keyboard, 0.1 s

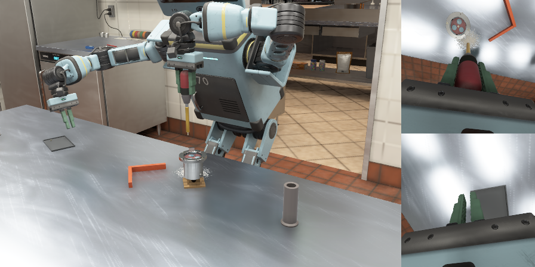R -547 539 1623, 26 92 -28, -82 6 -57, 10. L -56 328 1311, 0 100 1, -80 0 60, 36. Base. Camera 630, -1 34 94, 100 3 0

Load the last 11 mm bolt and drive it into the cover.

R> a20 f7 w11 i3 e1 j2 L> d7 f5 s6 x10
